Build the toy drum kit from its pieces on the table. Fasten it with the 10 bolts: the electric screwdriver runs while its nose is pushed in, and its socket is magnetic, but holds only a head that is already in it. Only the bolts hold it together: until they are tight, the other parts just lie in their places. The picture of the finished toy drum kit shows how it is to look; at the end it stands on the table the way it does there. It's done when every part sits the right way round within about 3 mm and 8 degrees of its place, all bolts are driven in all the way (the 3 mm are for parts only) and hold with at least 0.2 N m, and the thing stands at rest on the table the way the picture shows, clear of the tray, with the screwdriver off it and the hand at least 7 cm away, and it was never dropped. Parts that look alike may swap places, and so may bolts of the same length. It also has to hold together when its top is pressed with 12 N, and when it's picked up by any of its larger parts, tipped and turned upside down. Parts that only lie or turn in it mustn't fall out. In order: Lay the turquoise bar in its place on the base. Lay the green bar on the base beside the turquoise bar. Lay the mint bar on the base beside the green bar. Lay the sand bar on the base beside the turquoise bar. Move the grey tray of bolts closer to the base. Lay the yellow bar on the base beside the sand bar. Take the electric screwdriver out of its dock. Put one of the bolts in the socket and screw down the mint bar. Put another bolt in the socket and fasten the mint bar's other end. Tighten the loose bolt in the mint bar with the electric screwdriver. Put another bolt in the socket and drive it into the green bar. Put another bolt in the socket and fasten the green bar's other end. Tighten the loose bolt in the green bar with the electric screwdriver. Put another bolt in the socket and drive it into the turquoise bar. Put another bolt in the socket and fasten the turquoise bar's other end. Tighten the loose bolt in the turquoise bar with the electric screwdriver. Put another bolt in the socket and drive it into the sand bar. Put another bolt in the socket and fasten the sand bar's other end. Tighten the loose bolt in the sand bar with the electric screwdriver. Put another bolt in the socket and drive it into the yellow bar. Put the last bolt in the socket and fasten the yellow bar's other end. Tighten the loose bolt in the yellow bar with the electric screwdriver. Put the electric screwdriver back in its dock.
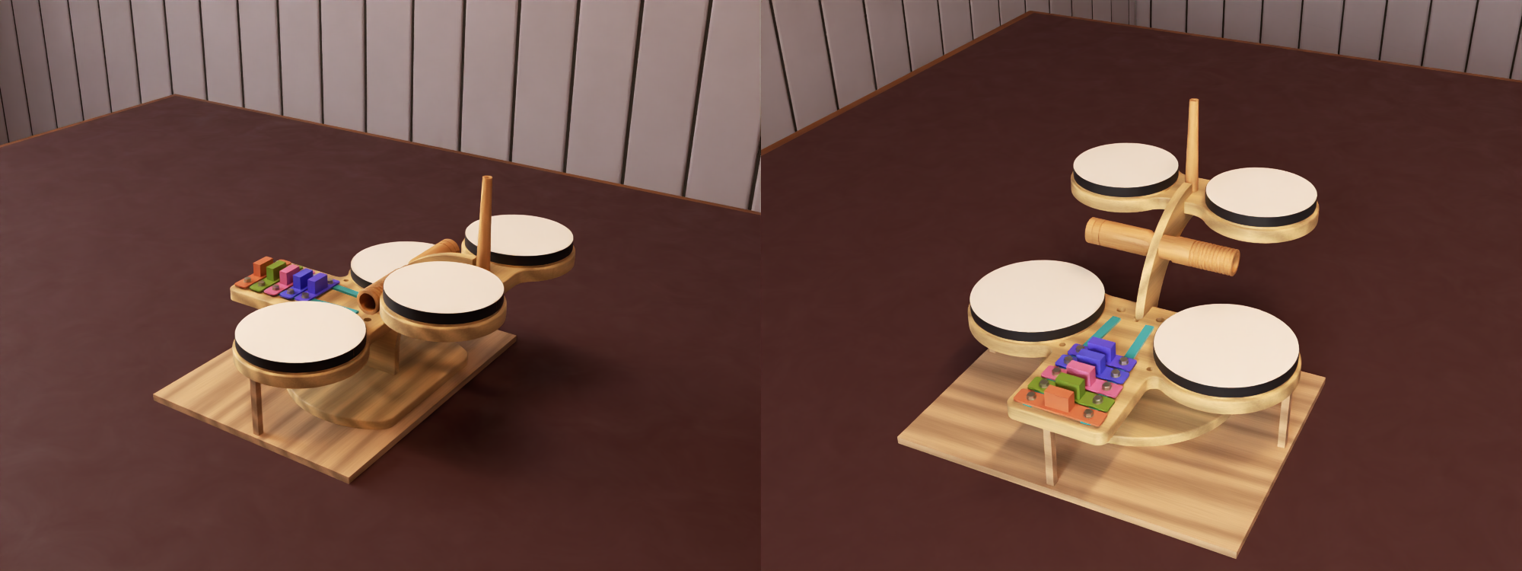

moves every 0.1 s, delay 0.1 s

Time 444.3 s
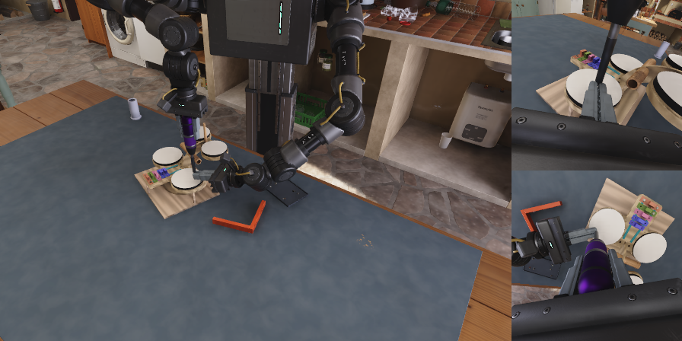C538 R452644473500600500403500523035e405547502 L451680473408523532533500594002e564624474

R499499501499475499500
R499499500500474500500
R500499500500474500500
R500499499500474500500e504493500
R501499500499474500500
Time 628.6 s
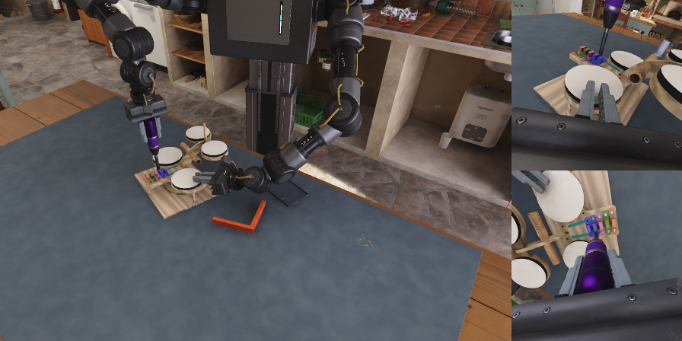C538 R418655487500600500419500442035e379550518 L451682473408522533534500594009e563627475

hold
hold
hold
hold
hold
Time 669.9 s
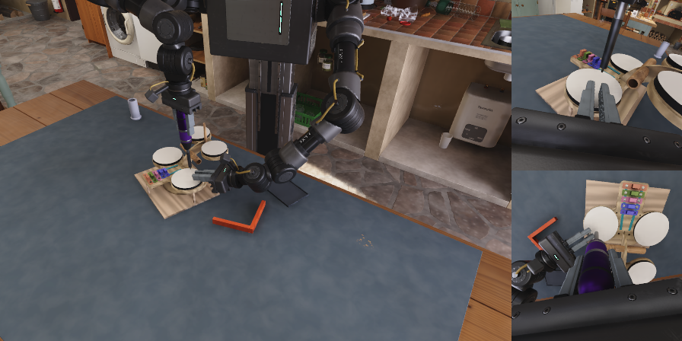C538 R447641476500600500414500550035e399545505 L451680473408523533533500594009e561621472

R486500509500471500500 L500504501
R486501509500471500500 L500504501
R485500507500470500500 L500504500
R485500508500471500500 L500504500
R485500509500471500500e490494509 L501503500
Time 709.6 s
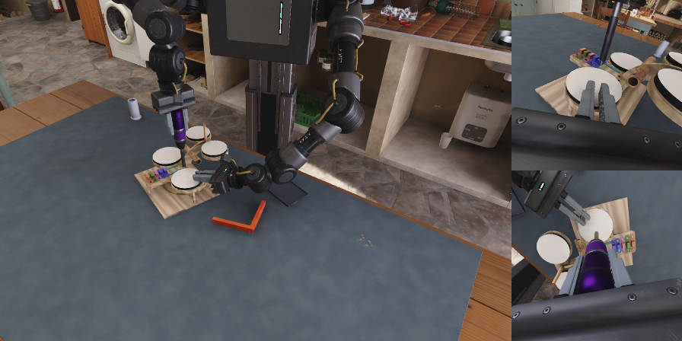C538 R439642478501600500419500442035e397539509 L451681473408523533534500594009e561621472

R471506512 L500503500
R475507510 L501503500
R480510509e480513509 L501504501
R482510507 L500504501
R488508505
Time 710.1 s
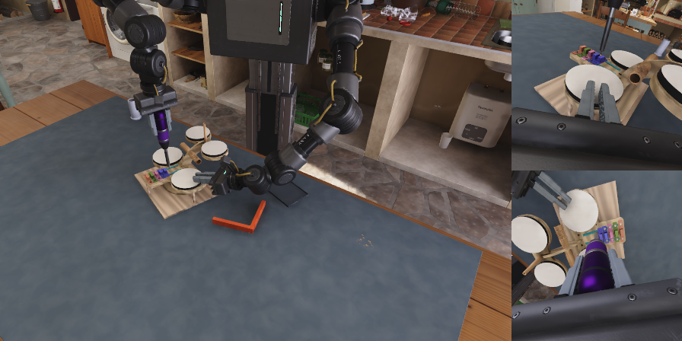C538 R427647483500600500419500442035e386544515 L451682473408523533534500594009e560622473

R494503502
hold
hold
hold
hold
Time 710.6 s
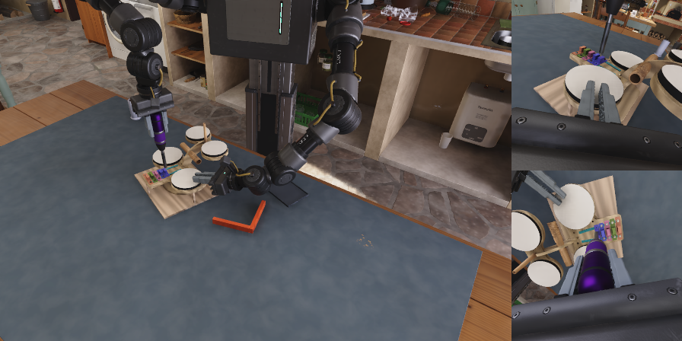C538 R426648483500600500419500442035e384545515 L451682473408522533534500594009e560622473

hold
hold
hold
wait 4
R502502497
R504506494
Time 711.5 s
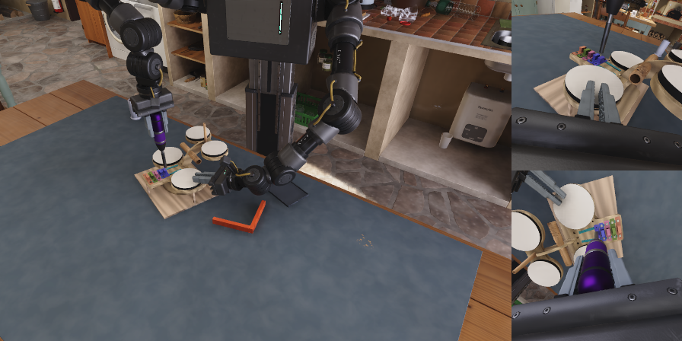C538 R426648483500600500419500442035e385545515 L451682473408522533534500594009e560622473

R504508494
R502507497
R500504499
R499503500
R499502500
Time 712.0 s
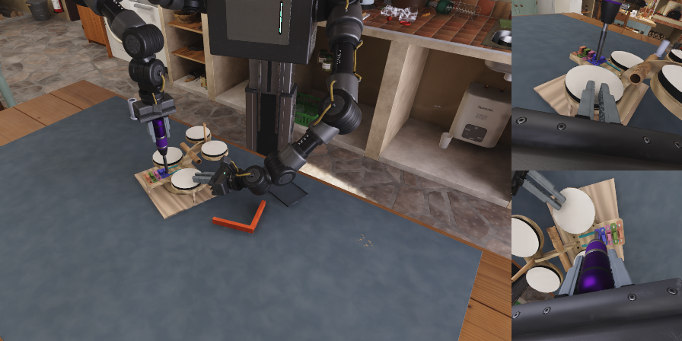C538 R427651482500600500419500442035e386548513 L451682473408522533534500594009e560622473

R500502500
hold
hold
R500499500
hold
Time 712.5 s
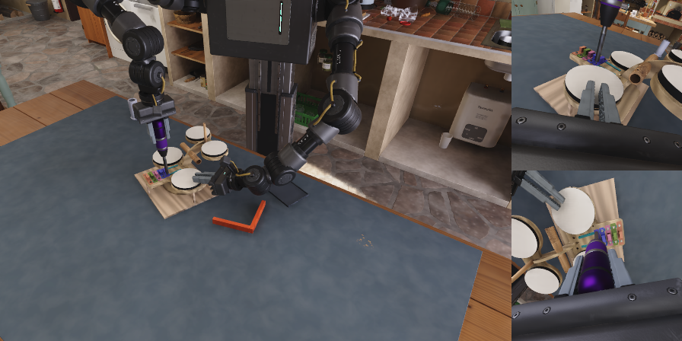C538 R427652482500600500419500442035e386548513 L451682473408522533534500594009e560622473

hold
hold
hold
hold
R501500500
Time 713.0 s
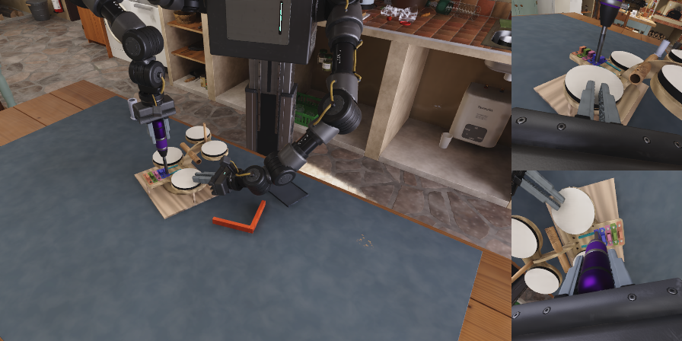C538 R427652482500600500419500442035e386548513 L451682473408522533534500594009e560622473

R501501500
R501502500
R500501500
hold
hold
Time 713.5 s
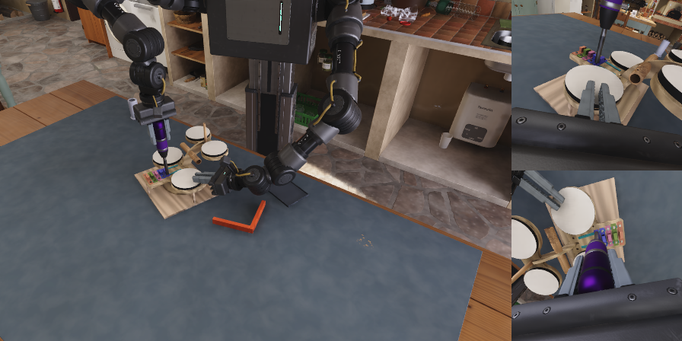C538 R427653482500600500419500442035e386549512 L451682473408522533534500594009e560622473

hold
hold
hold
hold
hold
R500500500
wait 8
R500501500
R500503500
R501505500
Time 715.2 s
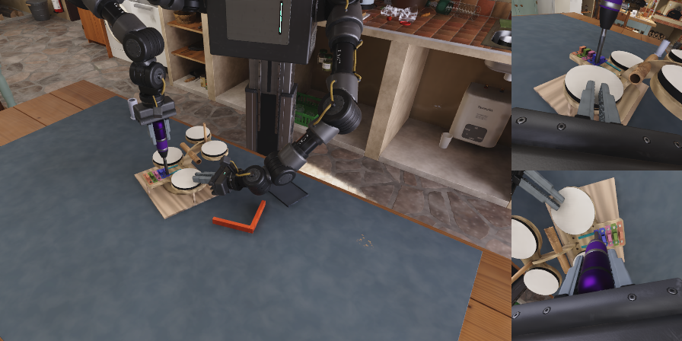C538 R427653482500600500419500442035e386549512 L451682473408522533534500594009e560622473

R500506500
R500506500
R500506500
R500505500
hold
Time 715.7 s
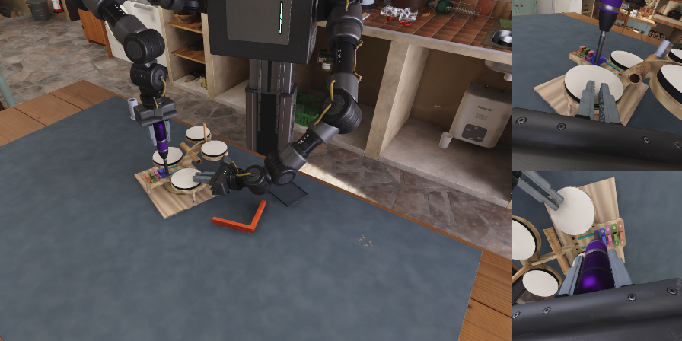C538 R427654482500600500419500442035e386550512 L451682473408522533534500594009e560622473

hold
hold
hold
hold
hold
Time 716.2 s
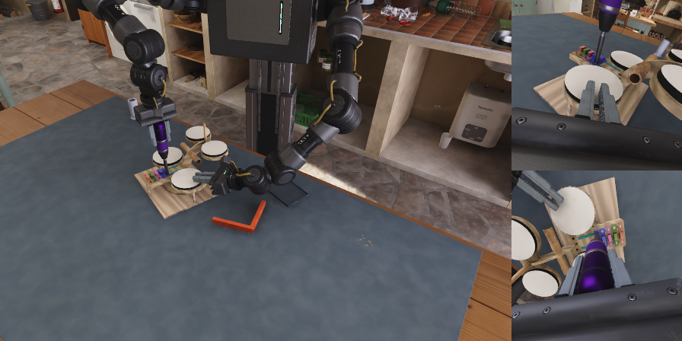C538 R427655482500600500419500442035e386550512 L451682473408522533534500594009e560622473

hold
hold
hold
hold
hold
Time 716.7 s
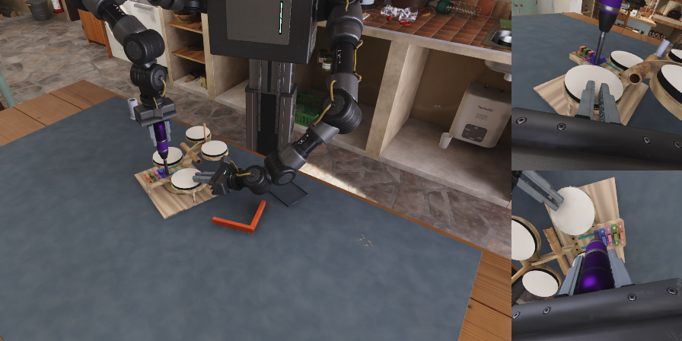C538 R427655482500600500419500442035e386550512 L451682473408522533534500594009e560622473

hold
hold
hold
hold
hold
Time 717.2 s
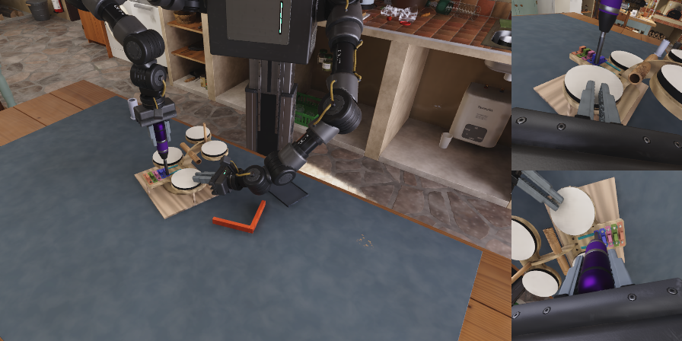C538 R427655482500600500419500442035e386550512 L451682473408522533534500594009e560622473

hold
hold
hold
hold
hold
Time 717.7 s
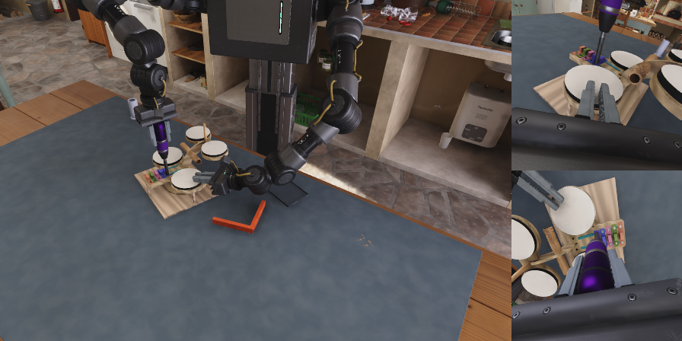C538 R427655482500600500419500442035e386550512 L451682473408522533534500594009e560622473

hold
hold
hold
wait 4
R500500500
R500496500
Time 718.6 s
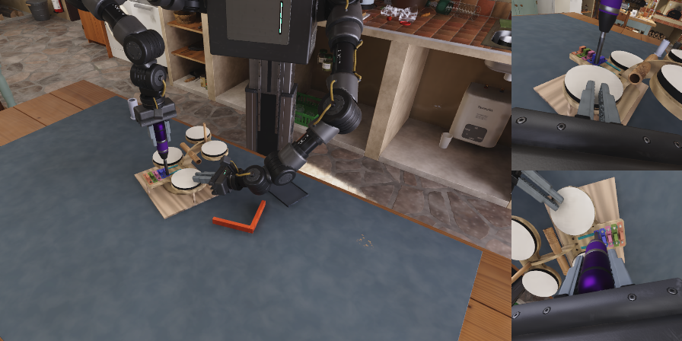C538 R427655482500600500419500442035e386550512 L451682473408522533534500594009e560622473

R499491501
R498487503
R494486509
R489492517
R487500519
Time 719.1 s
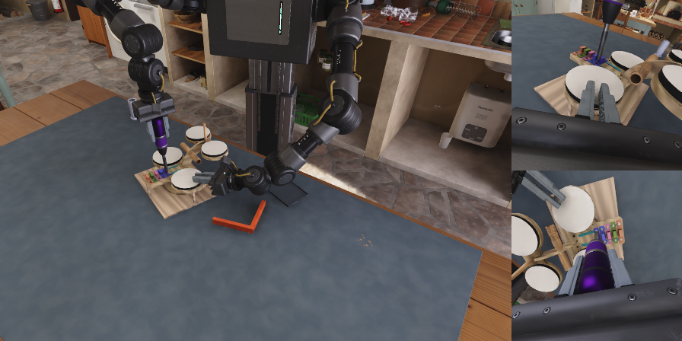C538 R425650484500600500419500442035e383547516 L451682473408522533534500594009e560622473

R489504514
R494505507
R499504502
R501504500
R501503499
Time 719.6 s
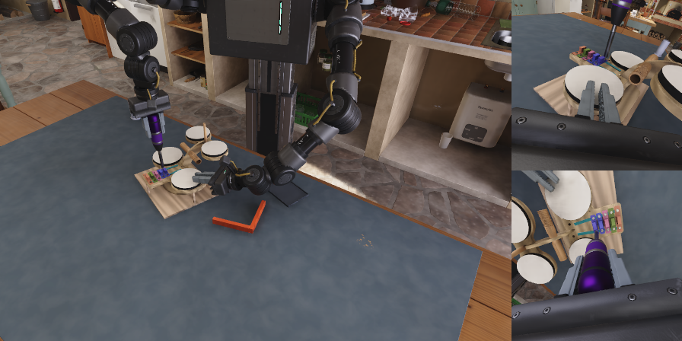C538 R422652489501600500419500442035e380549518 L451682473408522533534500594009e560622473

R500502500
hold
hold
hold
hold
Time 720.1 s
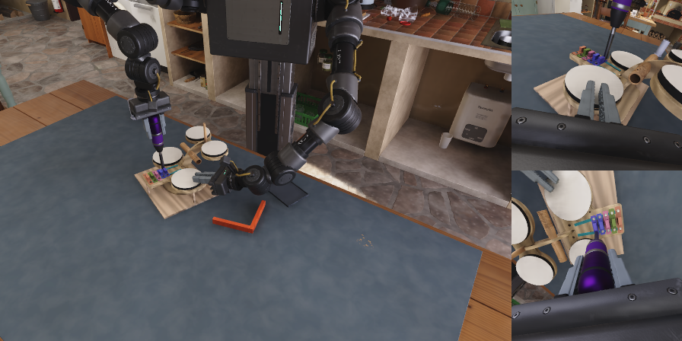C538 R422653489500600500419500442035e380549518 L451682473408522533534500594009e560622473

hold
hold
hold
R500499500
R501498500
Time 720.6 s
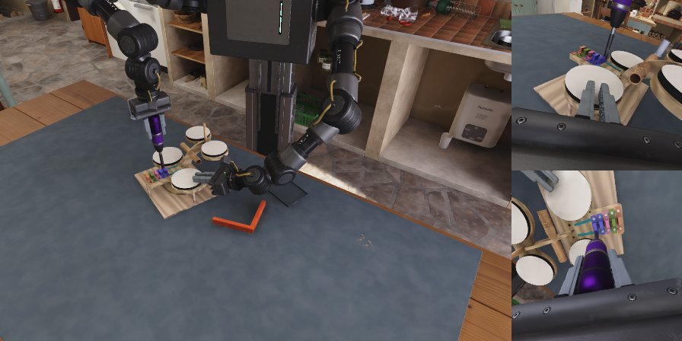C538 R422653489500600500419500442035e380549518 L451682473408522533534500594009e560622473

hold
R500498499
hold
R500499499
R500500500
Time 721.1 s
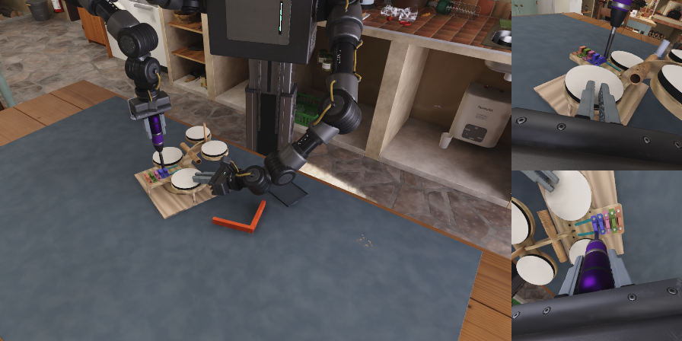C538 R422653489500600500419500442035e380549518 L451682473408522533534500594009e560622473

R500501500
hold
hold
hold
hold
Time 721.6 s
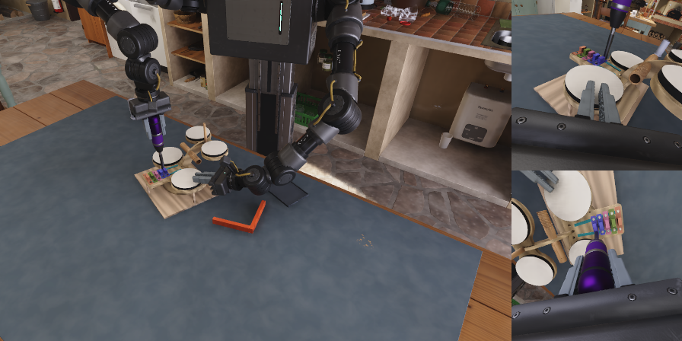C538 R422653489500600500419500442035e380549518 L451682473408522533534500594009e560622473

hold
hold
hold
hold
hold
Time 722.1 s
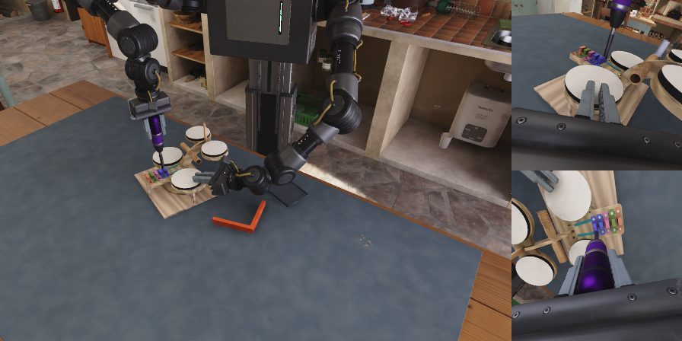C538 R422653489500600500419500442035e380549518 L451682473408522533534500594009e560622473

R500501500
R501503500
R501506500e498511499
R501507500
R500506500
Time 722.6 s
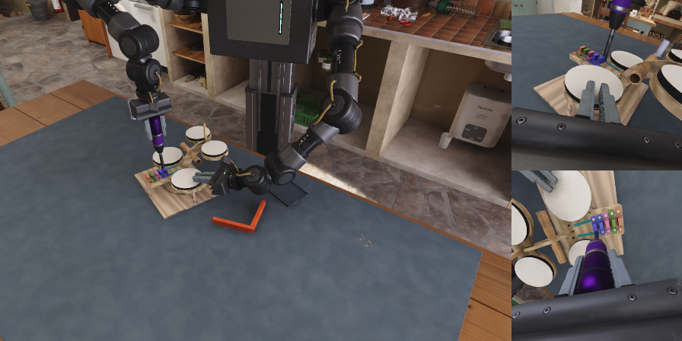C538 R422654489500600500419499442035e380550517 L451682473408522533534500594009e560622473

hold
R500504500
hold
hold
hold
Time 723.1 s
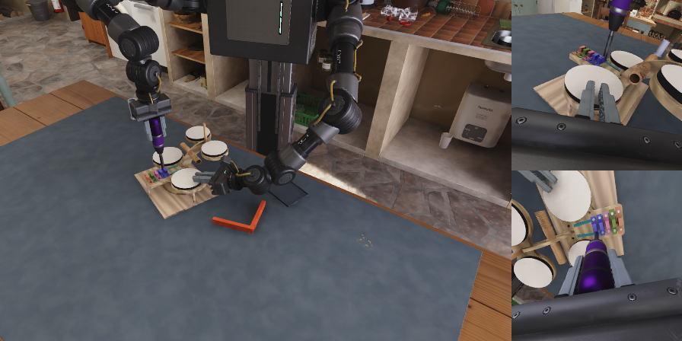C538 R422655489500600500419500442035e379552517 L451682473408522533534500594009e560622473

hold
hold
hold
hold
hold
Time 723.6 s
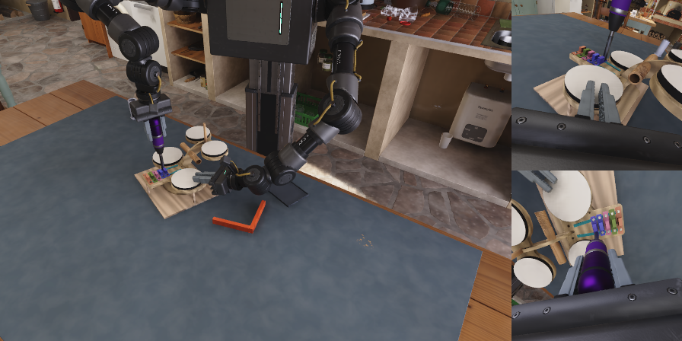C538 R422655489500600500419500442035e379552517 L451682473408522533534500594009e560622473

hold
hold
hold
hold
hold
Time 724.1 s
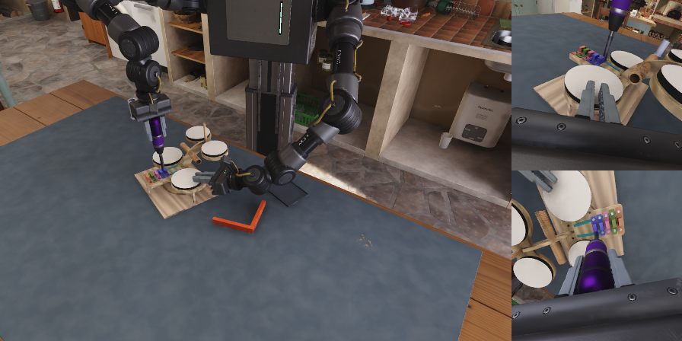C538 R422655489500600500419500442035e379552517 L451682473408522533534500594009e560622473

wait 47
R500501500
R500498500
R500495500
R500493500
R500487500
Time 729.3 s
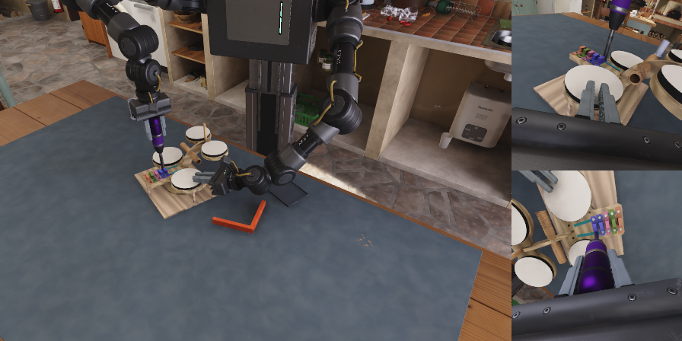C538 R422654489500600500419500442035e379551518 L451682473408522533534500594009e560622473

R501480500
R501477499 L504500499
R500477499500502500500 L509494497
R497482497500509500500 L517486493500499498506
R494489494500521500500 L526481492500499495500
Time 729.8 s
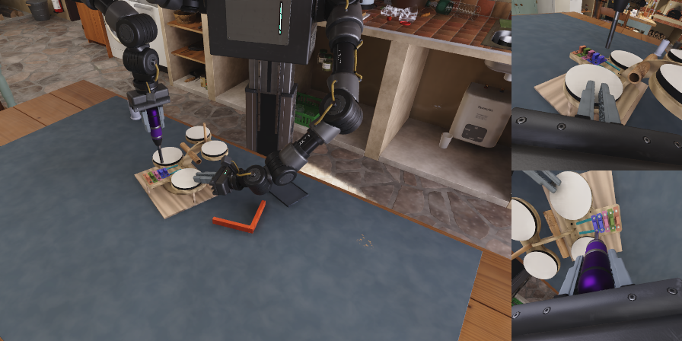C538 R422644488501600500417500444035e378545521 L453681472408523533534500594009e564619471

R491495490500532500500 L536481491500499491507e532462480
R488499488500539500500 L545483491501499486500
R486501487500542500500 L551485490501498483505
R486501487500544501500 L553486490501497481500
R487501487500543501500 L554486490501496480505
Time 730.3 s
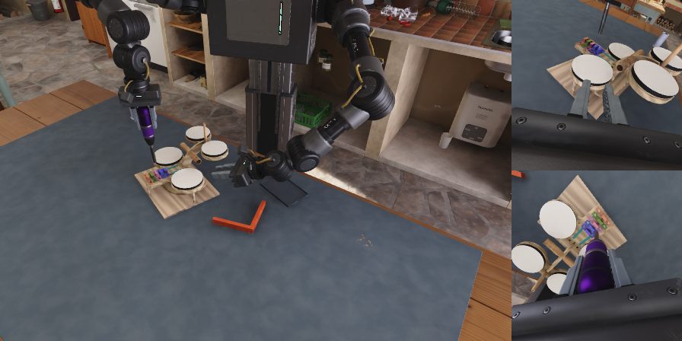C538 R416643483501600500400501501035e376547522 L474672468414541530530492595021e582597462

R489500488499539500500 L554485490501496480500e536456497
R490500490500533500500 L555485489501496480505
R493500493500524500500 L554485488501496480500e533464504
R496499495500515500500e501500498 L554485488500495480505
R498499498 L554486488500494480500e526466507
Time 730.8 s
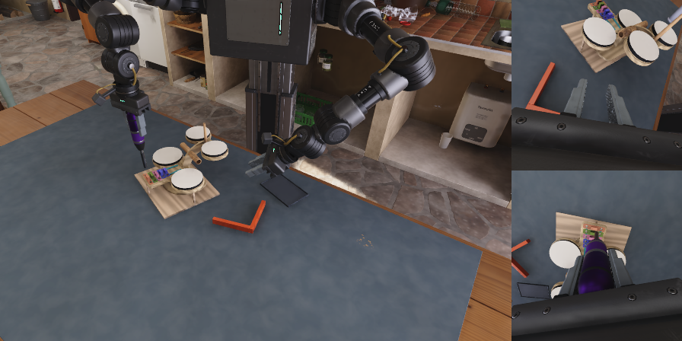C538 R411644478500600500417500556035e376551521 L501665462431568524517483597036e599577463

R500498499499502501500e501497499 L555485488499494481505
L557487489499494480500e523472510
L556483489498494481504
L557485491498493480500e521479512
L555482489498493481505e519480512
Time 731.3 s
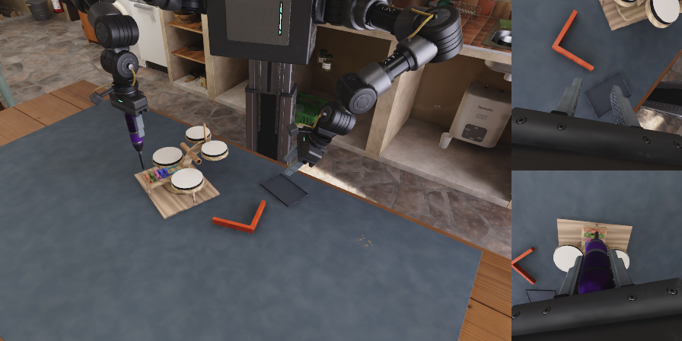C538 R411644477500600499419500559035e376550521 L529658457454587516501483598045e611562468

L556481489497493481500
L556481489497492481505
L556481489496492481500
L554483489496492482504e511487509
L550483489496493483500
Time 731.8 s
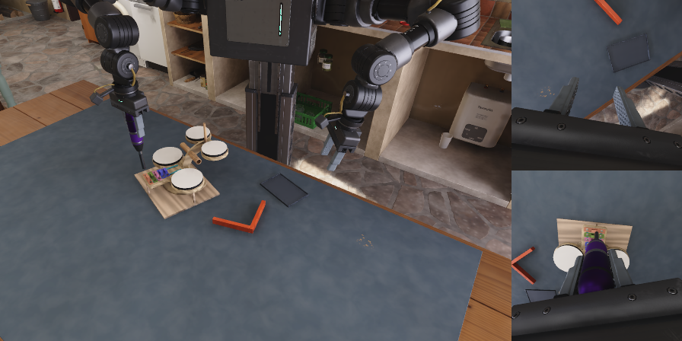C538 R411644477500600499419500558035e376550521 L556648451481598506483491598059e619553474

L542486490497494486500
L531490493497495489500
L520494496498497493500
L509497498
L503499500500499499505
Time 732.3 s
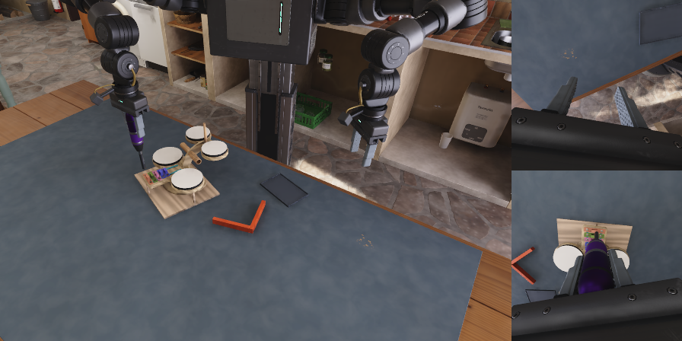C538 R411644477500600499419500558035e376550521 L573643447499600500474500597059e622550477

hold
L500500500
L500500500500500500497
hold
hold
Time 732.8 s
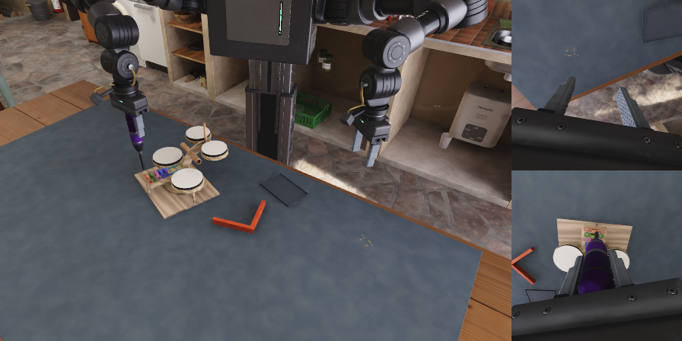C538 R411644477500600499419500558035e376550521 L573643447500600500473500596060e621550477

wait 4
B500500499
R498499502 L498500499500501500500 B500500494
R495499506500502500500 L493500497500502500500 B500500485
R489499511500503499500 L485500494500503500500 B500500474
R483499515500504499500 L478499493500504500500 B500500464
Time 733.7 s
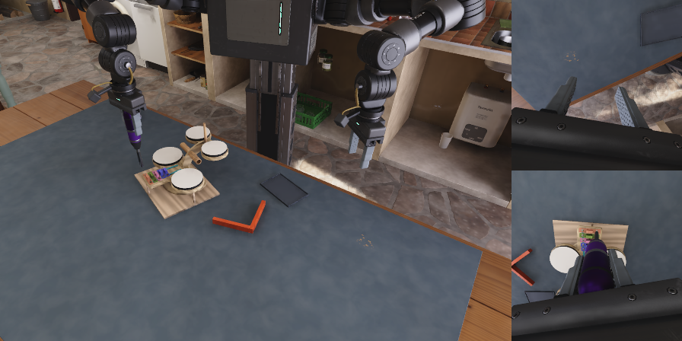C538 R405644483500600500423500563035e372550529 L565643444499600500479500598060e614550471

R481499518500505500500 L475498493500505499500 B500500455
R483499520500505500500 L476499494500505499500 B500500447
R486499519500504500500 L478499495499504500500 B500500439
R489499518500504500500 L480500497499504500500 B500500433
R492498516500504500500e494498515 L482499498500503500500 B500500428
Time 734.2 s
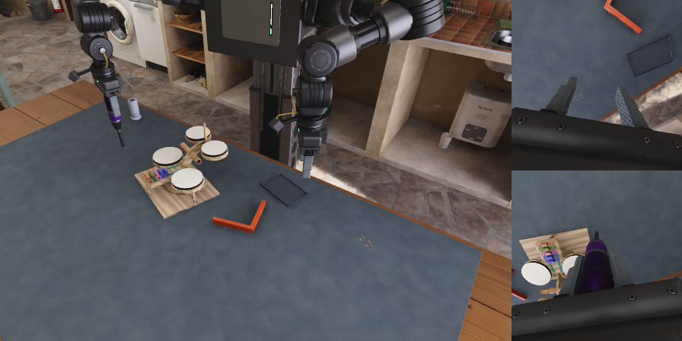C538 R380644516500600499443500582035e358551568 L523643434500600500507500600060e578549449

R493498515500503500500 L484500499500503500500 B500500422
R494499513500502500500 L485499500500503500500 B500500419
R497499512500502500500 L488499501 B500500418
R499498508 L493499502500501501500 B500500418
R500498504 L498500501500501501500 B500500418
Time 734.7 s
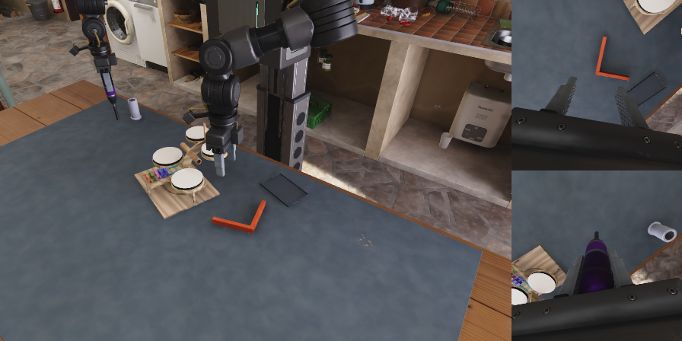C538 R364644564500600499474501596035e359551620 L471643438500600500540500592060e528549436

B500500420
R502498497 L504500499 B500500425
R501498493500499500500 L507500498500498500500 B500500428
R501498490500498500500 L510499496 B500500434
R500499488500498500500 L512499494500497500500 B500500441
